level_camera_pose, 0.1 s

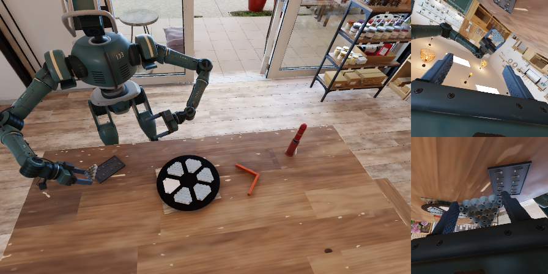R -500 873 509, 55 79 29, -67 20 72, 77. L -237 808 755, -88 8 -47, 47 33 -82, 92. Base. Camera 983, 3 75 66, 100 -4 0
R375718377555579529433520572077 L441702439412508453547533418092 B500500500

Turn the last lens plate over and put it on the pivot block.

R384715385566566535431535564073 L436701435412501453545533417092
